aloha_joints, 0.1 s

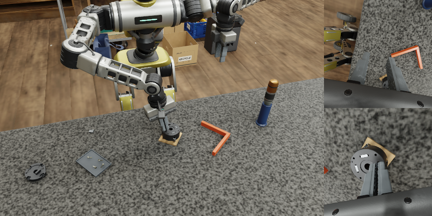R joints 91 21 -109 90 -88 60 -120, 462 -17 72, 6 20 -98, 15 -97 -19, 4. L joints 139 65 -120 129 -65 91 153, 315 251 269, 0 0 -100, 100 9 0, 31. Torso joints 373. Base. Camera 1242 -236 842, -74 20 -64, 25 97 1
[2.428, 1.139, -2.097, 2.249, -1.143, 1.580, 2.675, 0.29, 1.587, 0.360, -1.894, 1.576, -1.532, 1.044, -2.087, 0.03, 0.373, 0.000, 0.000, 0.000]

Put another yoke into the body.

[2.428, 1.138, -2.097, 2.249, -1.143, 1.580, 2.675, 0.29, 1.588, 0.363, -1.897, 1.588, -1.539, 1.042, -2.077, 0.00, 0.373, 0.000, 0.000, 0.000]
